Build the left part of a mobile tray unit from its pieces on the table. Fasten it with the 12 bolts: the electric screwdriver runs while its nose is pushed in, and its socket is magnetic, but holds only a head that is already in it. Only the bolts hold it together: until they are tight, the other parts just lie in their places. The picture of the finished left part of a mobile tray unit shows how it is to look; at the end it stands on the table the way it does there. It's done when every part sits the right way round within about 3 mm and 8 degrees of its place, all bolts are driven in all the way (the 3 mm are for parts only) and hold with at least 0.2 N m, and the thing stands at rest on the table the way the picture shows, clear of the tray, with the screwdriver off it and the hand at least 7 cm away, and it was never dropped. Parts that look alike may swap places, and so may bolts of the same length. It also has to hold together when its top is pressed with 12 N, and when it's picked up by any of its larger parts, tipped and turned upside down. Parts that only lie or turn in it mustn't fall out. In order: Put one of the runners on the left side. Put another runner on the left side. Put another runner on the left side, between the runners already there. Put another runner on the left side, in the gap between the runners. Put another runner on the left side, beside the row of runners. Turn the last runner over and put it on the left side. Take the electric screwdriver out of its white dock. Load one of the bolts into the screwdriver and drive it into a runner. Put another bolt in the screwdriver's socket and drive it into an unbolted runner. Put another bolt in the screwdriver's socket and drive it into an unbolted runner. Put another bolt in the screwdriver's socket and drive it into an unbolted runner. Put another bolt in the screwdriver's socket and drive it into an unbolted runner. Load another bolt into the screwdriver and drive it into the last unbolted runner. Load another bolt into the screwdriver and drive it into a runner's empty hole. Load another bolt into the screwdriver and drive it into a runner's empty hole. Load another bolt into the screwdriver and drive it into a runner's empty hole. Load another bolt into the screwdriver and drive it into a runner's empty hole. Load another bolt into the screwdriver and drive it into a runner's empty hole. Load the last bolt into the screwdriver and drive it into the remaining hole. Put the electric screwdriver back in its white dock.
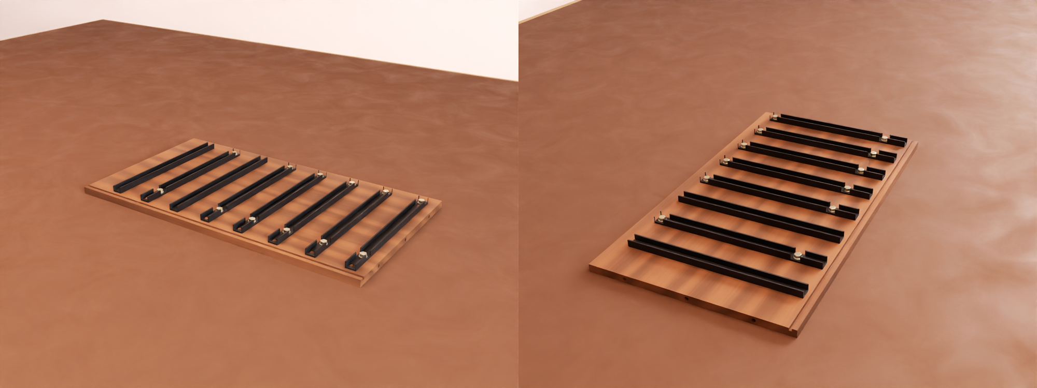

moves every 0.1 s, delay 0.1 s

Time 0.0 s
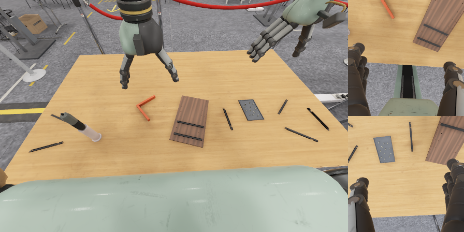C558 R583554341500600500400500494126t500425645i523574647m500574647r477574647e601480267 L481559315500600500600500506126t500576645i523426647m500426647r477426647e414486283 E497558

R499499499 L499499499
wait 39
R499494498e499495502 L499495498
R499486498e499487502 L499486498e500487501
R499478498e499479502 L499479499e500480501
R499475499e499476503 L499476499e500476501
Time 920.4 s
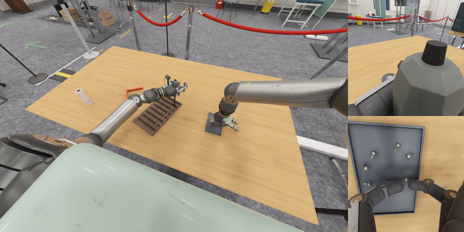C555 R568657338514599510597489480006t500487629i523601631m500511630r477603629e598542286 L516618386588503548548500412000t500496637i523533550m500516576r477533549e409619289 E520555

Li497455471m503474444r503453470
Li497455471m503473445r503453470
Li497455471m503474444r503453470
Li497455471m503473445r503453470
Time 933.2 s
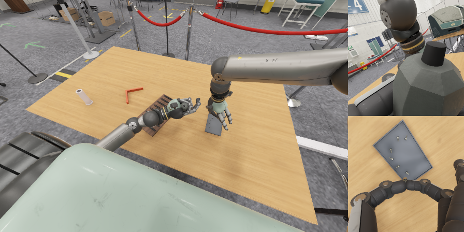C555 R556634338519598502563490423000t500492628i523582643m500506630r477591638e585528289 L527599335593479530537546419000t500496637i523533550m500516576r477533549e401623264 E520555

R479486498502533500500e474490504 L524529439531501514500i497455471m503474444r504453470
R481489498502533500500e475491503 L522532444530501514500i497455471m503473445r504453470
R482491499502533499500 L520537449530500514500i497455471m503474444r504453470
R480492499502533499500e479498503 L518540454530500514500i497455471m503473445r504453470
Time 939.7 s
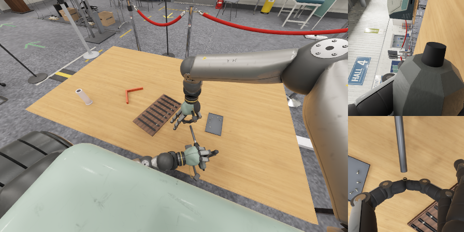C555 R519634326503598480401500483000t500492629i523583643m500506630r477591638e567533295 L546632287598500518500600500000t500496638i523533550m500516576r477533549e404626248 E520555

R501500494i500502499r500499501e496494499 L500499498i497455471m503473445r504453470
R501501495m500498499r500498501 Lt500486492i497455471m503474444r504453470
R501500496r500499501 Li497455471m503473445r504453470
R501501497i500501499 Li497455471m503474444r504453470
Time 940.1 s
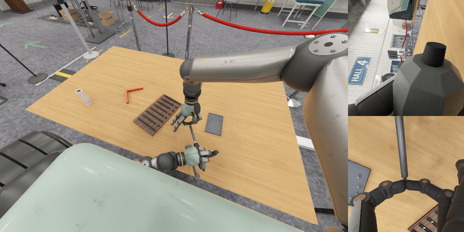C555 R520634324504597478401500483000t500492628i523585642m500506630r477590639e566531295 L546632287598500518500600500000t500496637i523533550m500516576r477533549e404626248 E520555

R501502497501500500500 Li497455471m503473445r504453470
R501502497503500501500r500502498 L501500500500500503500i497455471m503474444r504453470
R501501497505500501500i500501500 L501503500500500508500i497455471m503473445r504453470
R501500497507500501500 L501505499499501513500i497455471m503474444r504453470
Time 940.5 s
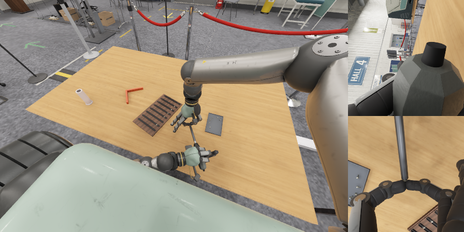C555 R520635324503598480401500483000t500492628i523585641m500506630r477591639e567531294 L547633287598502518498600499000t500495636i523533550m500516576r477533549e404626248 E520555

R501498497509500502500 L500507500498501517500i497455471m503473445r504453470
R501497497509500502500 L499509500497501519500t500487494i497455471m503474444r504453470
R501498497506500501500 L499509500497501520500i497455471m503473445r504453470
L498510501497501521500i497455471m503474444r504453470
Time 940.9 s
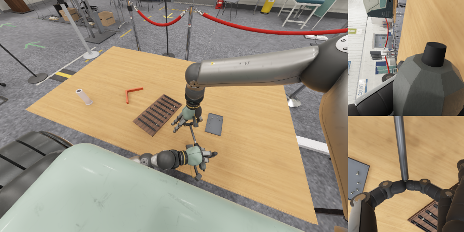C555 R520635324502600492401500483000t500491628i523586641m500506630r477589640e574530293 L546637287595526517475597495000t500495637i523533550m500516576r477533549e404627251 E520555

L497510500497501521500i497455471m503473445r504453470
L496510500497501520500i497455471m503474444r504453470
L495510499497501520500i497455471m503473445r504453470
R501499497 L494509499497501520500i497455471m503474444r504453470
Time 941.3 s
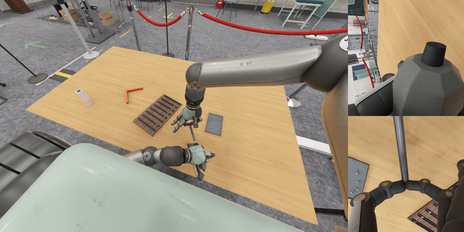C555 R520635324501600493401500483000t500491628i523586641m500506630r477589640e575529293 L545642286584552516449585491000t500496637i523533550m500516575r477533549e409629258 E520555

L495508499497502519500i497455471m503473445r504453470e530501547
L495508500497501518500i497455471m503474444r504453470e538497557
L495508500498501516500i497455471m503473445r504453470e542495557
L495507500498502514500i497455471m503474444r504453470e543493550
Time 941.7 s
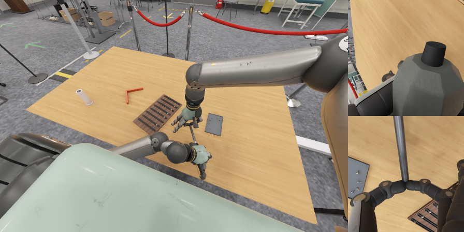C555 R520635324501600493401500483000t500492628i523586641m500506630r477589640e575530293 L542646286569572513430570487000t500496637i523533550m500516575r477533549e420629274 E520555

L497505499498502512500i497455471m503473445r504453470e543484556
L496504500499501511500i497455471m503474444r504453470e536474562
L496504502500500508500i497455471m503473445r504453470e523479544
R500500501 Li497455471m503474444r504453470
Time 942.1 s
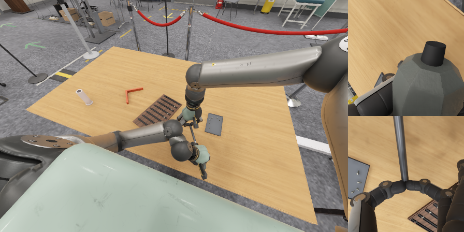C555 R520635324501600493401500483000t500492628i523586641m500506630r477589640e574530293 L540649285559580511421560486000t500496637i523533550m500516575r477533549e434624295 E520555

R499500503 Li497455471m503473445r504453470
R499499506 Li497455471m503474444r504453470
R499499509 Li497455471m503473445r504453470
R498499509 L500500499501501502500i497455471m503474444r504453470
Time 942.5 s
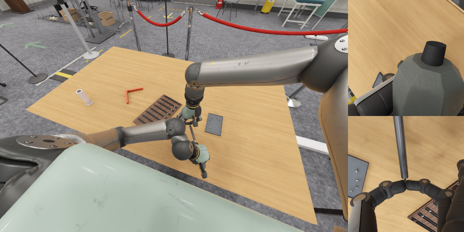C555 R520635326501600493401500483000t500492628i523586641m500505630r477589640e573530293 L540649286557581511420558486000t500496637i523533550m500516575r477533549e436621299 E520555

R499499505t500501500m500497499 Li497455471m503473445r504453470
Li497455471m503474444r504453470
Rt500501500 Li497455471m503473445r504453470
L500499499500500500500i497455471m503474444r504453470
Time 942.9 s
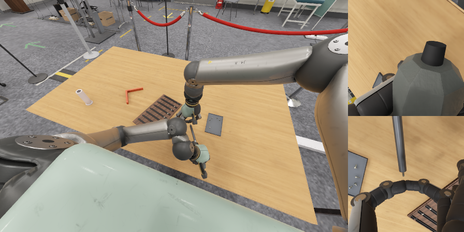C555 R519635328501600493401500483000t500492628i523586641m500504630r477589640e572530293 L540649286556582511419557487000t500496637i523533550m500516575r477533549e437621300 E520555

Rt500502500 Li497455471m503473445r504453470
Li497455471m503474444r504453470
Rm500497498 Li497455471m503473445r504453470
Li497455471m503474444r504453470
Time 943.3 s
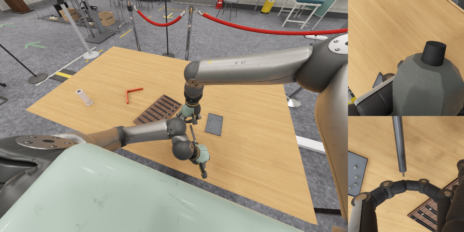C555 R519635328501600493401500483000t500493628i523586641m500504630r477589640e572530293 L540649286557582510419558487000t500496637i523533550m500516575r477533549e437621300 E520555

Li497455471m503473445r504453470
Li497455471m503474444r504453470
Li497455471m503473445r504453470
Li497455471m503474444r504453470
Li497455471m503473445r504453470
Li497455471m503474444r504453470
Li497455471m503473445r504453470
Li497455471m503474444r504453470
Li497455471m503473445r504453470
Li497455471m503474444r504453470
Li497455471m503473445r504453470
Li497455471m503474444r504453470
Li497455471m503473445r504453470
Li497455471m503474444r504453470
Li497455471m503473445r504453470
Li497455471m503474444r504453470
Li497455471m503473445r504453470
Li497455471m503474444r504453470
Li497455471m503473445r504453470
Li497455471m503474444r504453470
Li497455471m503473445r504453470
Li497455471m503474444r504453470
Li497455471m503473445r504453470
Li497455471m503474444r504453470
Li497455471m503473445r504453470
Li497455471m503474444r504453470
Li497455471m503473445r504453470
Li497455471m503474444r504453470
Li497455471m503473445r504453470
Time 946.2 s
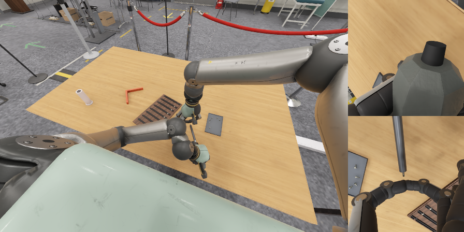C555 R519635328501600493401500483000t500493628i523586641m500504630r477589640e572530293 L540649286557582510419558487000t500496637i523533550m500516575r477533549e437621300 E520555

Li497455471m503474444r504453470
Li497455471m503473445r504453470
Li497455471m503474444r504453470
Li497455471m503473445r504453470
Li497455471m503474444r504453470
Li497455471m503473445r504453470
Li497455471m503474444r504453470
Li497455471m503473445r504453470
Li497455471m503474444r504453470
Li497455471m503473445r504453470
Li497455471m503474444r504453470
Li497455471m503473445r504453470
Li497455471m503474444r504453470
Li497455471m503473445r504453470
Li497455471m503474444r504453470
Li497455471m503473445r504453470
Li497455471m503474444r504453470
Li497455471m503473445r504453470
Li497455471m503474444r504453470
Li497455471m503473445r504453470
Li497455471m503474444r504453470
Li497455471m503473445r504453470
Li497455471m503474444r504453470
Li497455471m503473445r504453470
Li497455471m503474444r504453470
Li497455471m503473445r504453470
Li497455471m503474444r504453470
Li497455471m503473445r504453470
Li497455471m503474444r504453470
Li497455471m503473445r504453470
Li497455471m503474444r504453470
Li497455471m503473445r504453470
Li497455471m503474444r504453470
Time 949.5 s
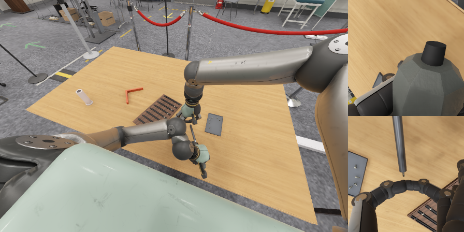C555 R519635328501600493401500483000t500493628i523586641m500504630r477589640e572530293 L540649286557582510419558487000t500496637i523533550m500516575r477533549e437621300 E520555

Li497455471m503473445r504453470
Li497455471m503474444r504453470
Li497455471m503473445r504453470
Li497455471m503474444r504453470
Li497455471m503473445r504453470
Li497455471m503474444r504453470
Li497455471m503473445r504453470
Li497455471m503474444r504453470
Li497455471m503473445r504453470
Li497455471m503474444r504453470
Li497455471m503473445r504453470
Li497455471m503474444r504453470
Li497455471m503473445r504453470
Li497455471m503474444r504453470
Li497455471m503473445r504453470
R500499502 Li497455471m503474444r504453470
R499499507 Li497455471m503473445r504453470
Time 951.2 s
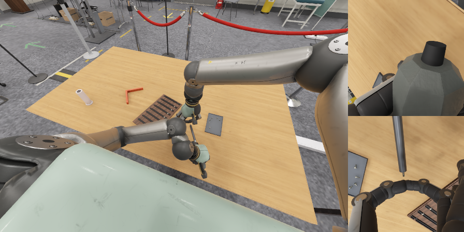C555 R519635328501600493401500483000t500493628i523586641m500504630r477589640e572530293 L540649286557582510419558487000t500496637i523533550m500516575r477533549e437621300 E520555

R499497513500497500500i500502499m500498498r500503498 Li497455471m503474444r504453470
R501492518500493500500t500498500i500508495m500501499r500511492 Li497455471m503473445r504453470
R505486519500487499500t500495501i500513491m500505500r500509493 Li497455471m503474444r504453470
R510480518500481499500t500494501i500512491m500506500r500506495e486482497 Li497455471m503473445r504453470
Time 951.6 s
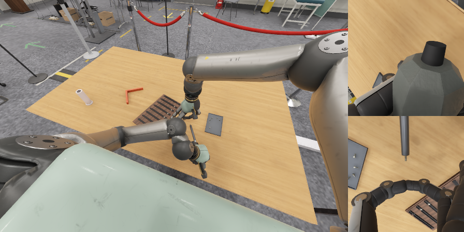C555 R519634334502600493402500478000t500493628i523589640m500505630r477591639e568530294 L540649286557582510419558487000t500496637i523533550m500516575r477533549e437621300 E520555

R515479515500475500500i500509492m500505501r500506495 Li497455471m503474444r504453470
R518480511500470500500r500506495 Li497455471m503473445r504453470
R519486507500469499500r500505496 Li497455471m503474444r504453470
R521490506500467499500 Li497455471m503473445r504453470
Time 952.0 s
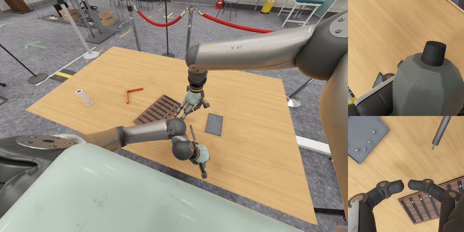C555 R526625341506600494420501440006t500488629i523601630m500511631r477602630e565522292 L540649286557582510419558487000t500496637i523533550m500516575r477533549e437621299 E520555

R521496506500468499500 L499497501499499500500i497455471m503474444r504453470e497498504
R521500506500468499500e505497498 L497493503497497498500i497455471m503473445r504453470e490495507
R522503505500467499500e511503499 L493486507493494495500i497455471m503474444r504453470e479488513
R522505504500468499500e513504499 L490478513488490493500i497455471m503473445r504453470e467480519
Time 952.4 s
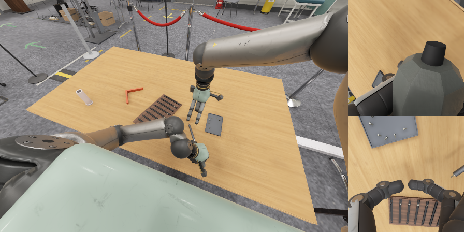C555 R535624345509600497457501410006t500487629i523602629m500511631r477602629e565517290 L539647287559581509421559482000t500496637i523533550m500516575r477533549e435620301 E520555

R523507504500468499500e514505499 L489470522484487489500i497455471m503474444r504453470e458475517
R522510504500468499500e514507499 L490464531481484487500i497455471m503473445r504453470
R522513503500468499500e516510500 L491461540479483485500i497455471m503474444r504453470e458486496
R523516503500468499500e520515501 L493461547478482485500i497455471m503473445r504453470
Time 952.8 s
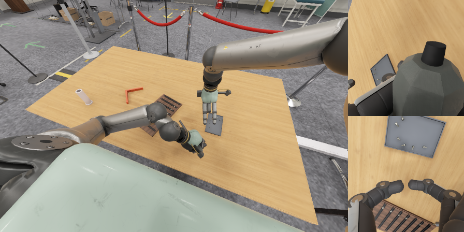C555 R545627347511599502505501400006t500487629i523602629m500511631r477602629e572518290 L535633298570571504439563451000t500496637i523533550m500516575r477533549e419611306 E520555

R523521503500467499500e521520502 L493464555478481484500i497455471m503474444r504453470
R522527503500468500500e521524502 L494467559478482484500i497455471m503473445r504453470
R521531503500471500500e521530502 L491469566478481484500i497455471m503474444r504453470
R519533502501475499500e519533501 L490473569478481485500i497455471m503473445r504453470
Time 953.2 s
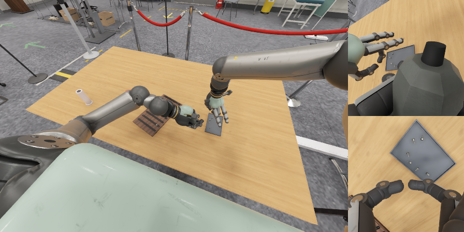C555 R554639349510599506551500414006t500487629i523602629m500511631r477602629e581526290 L532618323585553504472551418000t500496637i523533550m500516575r477533549e404606303 E520555

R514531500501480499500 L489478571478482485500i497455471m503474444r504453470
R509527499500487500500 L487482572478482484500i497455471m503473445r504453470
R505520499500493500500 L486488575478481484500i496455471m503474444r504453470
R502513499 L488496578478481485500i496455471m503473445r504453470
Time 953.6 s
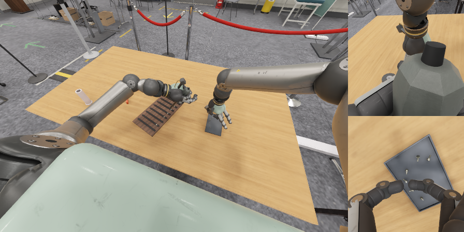C555 R560651350509599508571500430006t500487629i523602629m500511631r477602629e586536290 L526609355593535514506522403000t500495637i523533550m500516575r477533549e402604301 E520555

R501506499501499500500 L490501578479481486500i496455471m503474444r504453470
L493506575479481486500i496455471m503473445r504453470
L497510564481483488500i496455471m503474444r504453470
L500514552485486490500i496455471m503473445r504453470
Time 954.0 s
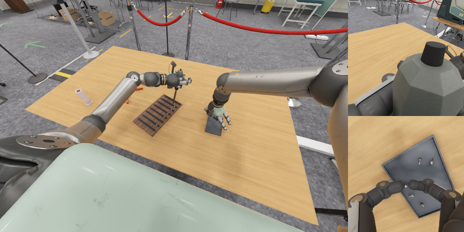C555 R560654350508599509573500431006t500487629i523602629m500511631r477602629e586539290 L521610389593520531534486407000t500495637i523533550m500516575r477533549e412608304 E520555

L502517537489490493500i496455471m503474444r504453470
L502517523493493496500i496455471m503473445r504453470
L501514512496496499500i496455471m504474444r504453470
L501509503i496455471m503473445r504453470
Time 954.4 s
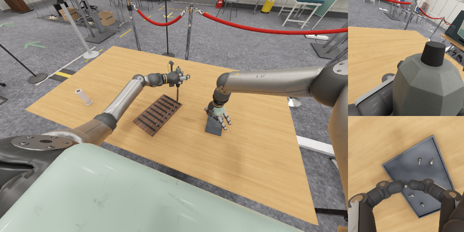C555 R560654350508599509573500431006t500487629i523602629m500511631r477602629e586539290 L521618405591515540542468415000t500495637i523533550m500516575r477533549e422610308 E520555

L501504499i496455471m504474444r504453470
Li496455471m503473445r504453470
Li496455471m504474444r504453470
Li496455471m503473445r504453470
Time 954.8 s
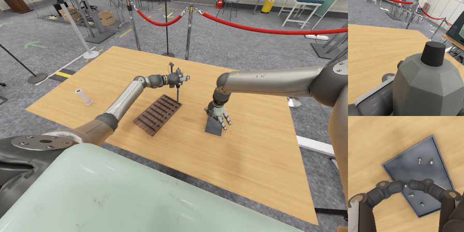C555 R560654350508599509573500431006t500487629i523602629m500511631r477602629e586539290 L521620405590516540543468416000t500495637i523533550m500516575r477533549e423610308 E520555

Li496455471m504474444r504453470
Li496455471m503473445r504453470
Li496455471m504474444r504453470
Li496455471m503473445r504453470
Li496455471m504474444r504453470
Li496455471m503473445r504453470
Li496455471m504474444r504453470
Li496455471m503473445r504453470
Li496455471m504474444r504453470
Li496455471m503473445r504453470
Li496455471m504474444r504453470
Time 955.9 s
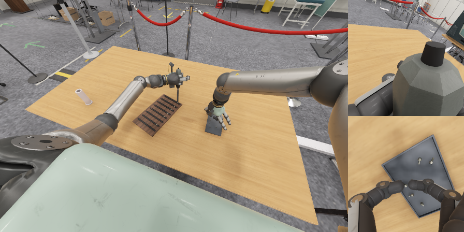C555 R560654350508599509573500431006t500487629i523602629m500511631r477602629e586539290 L521620405590516540543468416000t500495637i523533550m500516575r477533549e423611308 E520555

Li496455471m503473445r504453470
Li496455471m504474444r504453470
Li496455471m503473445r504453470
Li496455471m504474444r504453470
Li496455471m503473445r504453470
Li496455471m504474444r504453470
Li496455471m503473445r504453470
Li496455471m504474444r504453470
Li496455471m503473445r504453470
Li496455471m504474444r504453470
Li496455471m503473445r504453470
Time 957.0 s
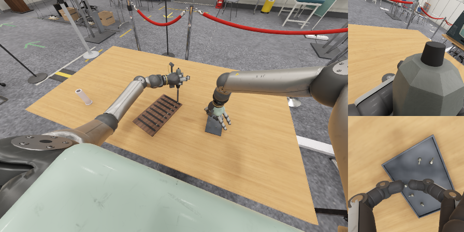C555 R560654350508599509572500431006t500487629i523602629m500511631r477602629e586539290 L521620405590516540543468416000t500495637i523533550m500516575r477533549e423611308 E520555

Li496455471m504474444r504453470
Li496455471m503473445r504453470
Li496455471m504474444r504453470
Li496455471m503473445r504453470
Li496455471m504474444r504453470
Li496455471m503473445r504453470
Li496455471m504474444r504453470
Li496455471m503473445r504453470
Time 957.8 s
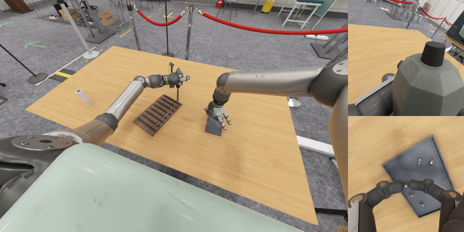C555 R560654350508599509573500431006t500487629i523602629m500511631r477602629e586539290 L521620405590516540543468416000t500495637i523533550m500516575r477533549e423611308 E520555

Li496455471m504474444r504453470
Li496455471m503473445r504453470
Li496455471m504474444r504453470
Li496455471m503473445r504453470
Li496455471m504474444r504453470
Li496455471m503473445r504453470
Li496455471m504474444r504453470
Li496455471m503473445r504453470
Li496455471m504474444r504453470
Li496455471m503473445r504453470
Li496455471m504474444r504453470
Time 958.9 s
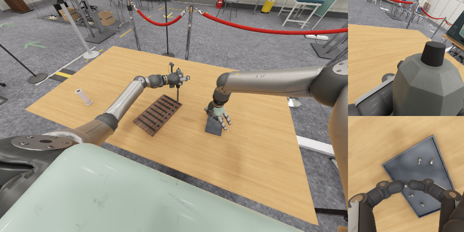C555 R560654350508599509573500431006t500487629i523602629m500511631r477602629e586539290 L521620405590516540543468416000t500495637i523533550m500516575r477533549e423611308 E520555

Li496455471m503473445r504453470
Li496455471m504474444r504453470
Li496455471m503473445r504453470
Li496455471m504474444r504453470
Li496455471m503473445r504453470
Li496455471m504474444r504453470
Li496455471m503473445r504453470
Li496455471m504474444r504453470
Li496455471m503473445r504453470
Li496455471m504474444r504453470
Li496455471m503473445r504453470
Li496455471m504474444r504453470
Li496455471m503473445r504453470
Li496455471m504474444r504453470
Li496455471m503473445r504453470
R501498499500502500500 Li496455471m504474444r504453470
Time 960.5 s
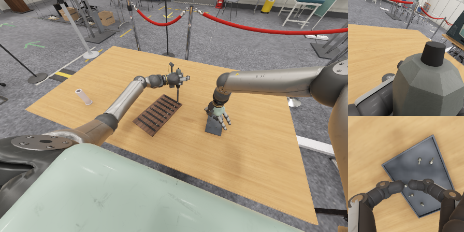C555 R560654350508599509573500431006t500487629i523602629m500511631r477602629e586539290 L521620405590516540543468416000t500495637i523533550m500516575r477533549e423611308 E520555

R501498499500506500500 Li496455471m503473445r504453470
R502497498500512500500 Li496455471m504474444r504453470
R502497497500519500500 Li496455471m503473445r504453470
R503497498500525500500 Li496455471m504474444r504453470
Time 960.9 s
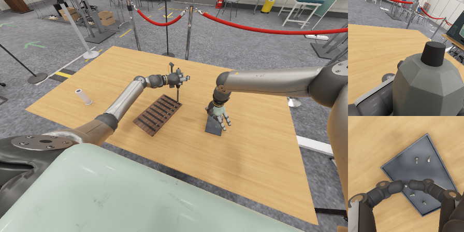C555 R560653349510599508563500422006t500487629i523602629m500511631r477602629e586539291 L521620405590516540543468416000t500495637i523533550m500516575r477533549e423610308 E520555

R504498498499530500500 Li496455471m503473445r504453470
R504498498499533500500 Li496455471m504474444r504453470
R504498498500535499500 Li496455471m503473445r504453470
R504499499500535499500 Li496455471m504474444r504453470
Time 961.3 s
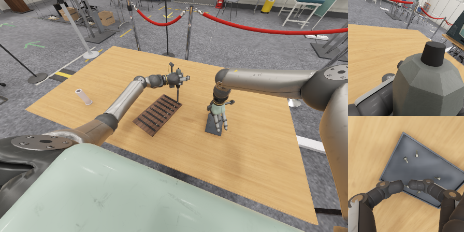C555 R562652349512599502521499402006t500487629i523602629m500511631r477602629e586543291 L521620405590516540543468416000t500495637i523533550m500516575r477533549e423610308 E520555

R504499499500534500500 Li496455471m503473445r504453470
R504499498499534500500 Li496455471m504474444r504453470
R505498498499535500500 Li496455471m503473445r504453470
R504499498500534500500 Li496455471m504474444r504453470
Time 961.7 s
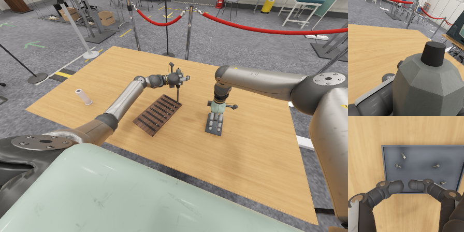C555 R563652349511599495469498405006t500487629i523602629m500511631r477602629e584548292 L521620405590516540543468416000t500495637i523533550m500516575r477533549e423610308 E520555

R505499498500534500500e495505502 Li496455471m503473445r504453470
R505499498500534500500 Li496455471m504474444r504453470e502497502
R504498498500534500500e496501501 L500498499i496455471m503473445r504453470
R504499497500534501500 Li496455471m504474444r504453470e502496502
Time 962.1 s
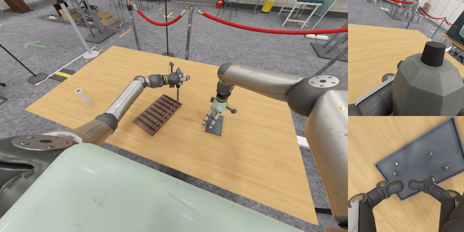C555 R565652349507599490426498433006t500487629i523602629m500511631r477602629e583550292 L521620405590516540543468416000t500495637i523533550m500516575r477533549e423611308 E520555

R505500498500534501500e500503500 Li496455471m503473445r504453470
R506498499500535501500 Li496455471m504474444r504453470e502496502
R505500497500534500500e505504498 Li496455471m503473445r504453470
R505500497500534500500 Li496455471m504474444r504453470
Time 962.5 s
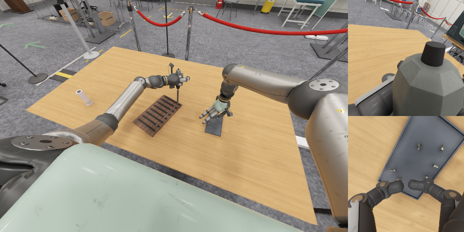C555 R567653348500599488402497480006t500487629i523602629m500511631r477602629e585551292 L521621405590516540543468416000t500495637i523533550m500516575r477533549e423610308 E520555

R505498498500534501500 Li496455471m503473445r504453470
R505500497500535501500e511506495 Li496455471m504474444r504453470
R505500497500534500500e511500495 Li496455471m503473445r504453470
R505500497500534500500 Li496455471m504474444r504453470e502496502
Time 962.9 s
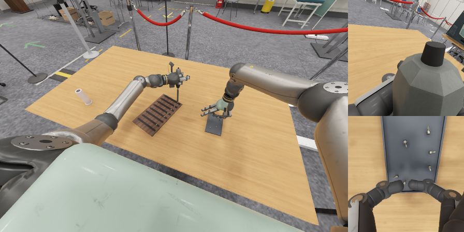C555 R568652348493599489405497531006t500487629i523602629m500511631r477602629e590552289 L521619405590516540543468416000t500495637i523533550m500516575r477533549e423610308 E520555

R505500497501534501500 Li496455471m503473445r504453470
R506499497501535501500 Li496455471m504474444r504453470
R506502496500534500500 L501501497499500501500i496455471m503473445r504453470
R505499498500535500500 Li496455471m504474444r504453470
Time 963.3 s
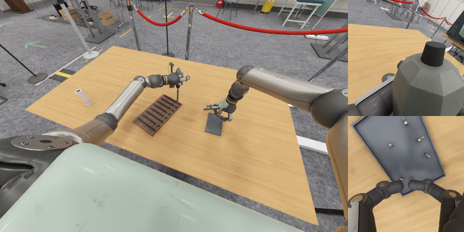C555 R570653348489599495432496573006t500487629i523602629m500511631r477602629e598554286 L521620405590516540543468416000t500495637i523533550m500516575r477533549e423610308 E520555

R504500498501535501500 Li496455471m503473445r504453470
R504500498501535500500 Li496455471m504474444r504453470
R504500497501535500500 Li496455471m503473445r504453470
R503500497501531500500 Li496455471m504474444r504453470
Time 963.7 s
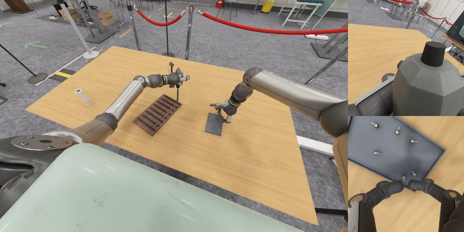C555 R572653347488599502479496598006t500487629i523602629m500511631r477602629e605558281 L521620405590516540543468416000t500495637i523533550m500516575r477533549e423610308 E520555

R503501497500528500500 Li496455471m503473445r504453470
R502500498500521500500 Li496455471m504474444r504453470
R502500498501514500500 Li496455471m503473445r504453470
R501499498501508500500 Li496455471m504474444r504453470
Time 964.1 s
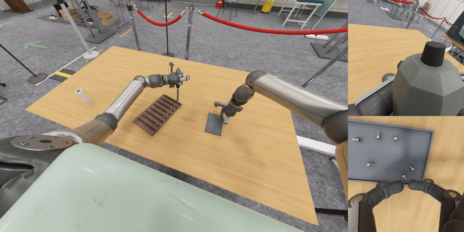C555 R573653347489599507516495599006t500487629i523602629m500511631r477602629e609562278 L521620405590516540543468416000t500495637i523533550m500516575r477533549e423610308 E520555

Li496455471m503473445r504453470
Li496455471m504474444r504453470
Li496455471m503473445r504453470
Li496455471m504474444r504453470
Li496455471m503473445r504453470
Li496455471m504474444r504453470
Li496455471m503473445r504453470
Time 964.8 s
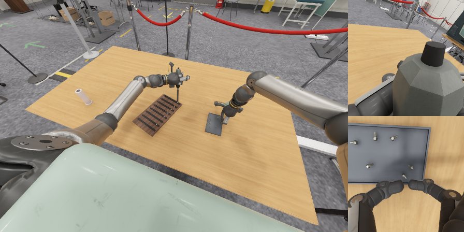C555 R573653347490599508520495598006t500487629i523602629m500511631r477602629e610562277 L521620405590516540543468416000t500495637i523533550m500516575r477533549e423610308 E520555

Li496455471m504474444r504453470
Li496455471m503473445r504453470
Li496455471m504474444r504453470
Li496455471m503473445r504453470
Li496455471m504474444r504453470
Li496455471m503473445r504453470
Li496455471m504474444r504453470
Li496455471m503473445r504453470
Li496455471m504474444r504453470
